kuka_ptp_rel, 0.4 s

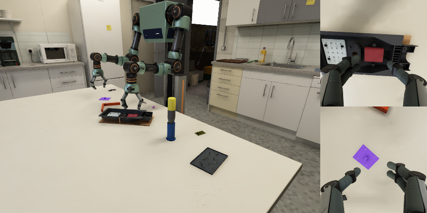R joints 7 10 95 10 -102 1, 454 -291 873, 0 0 -100, 100 0 0, 60, tips 0 -39 145, 12 38 147, -12 39 147. L joints 6 -1 93 -1 -97 -48, 458 233 850, 3 -1 -100, -67 74 -3, 62, tips 0 40 145, 12 -39 147, -12 -39 147. Torso joints 834. Base. Camera 954 1112 1221, -59 -73 -35, -78 63 0

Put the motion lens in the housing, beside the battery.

R: GRIP(60.3)
L: PTP_REL {A1 -0.03, A2 0.04, A3 0.09, A4 0.04, A5 -0.05, A6 0.00}
L: GRIP(95.5)
L: SET_thumb({thumb_x 0.0, thumb_y 20.9, thumb_z 2.6})
L: SET_index({index_x 0.0, index_y -20.7, index_z 2.0})
L: SET_middle({middle_x 0.0, middle_y -19.7, middle_z 1.8})
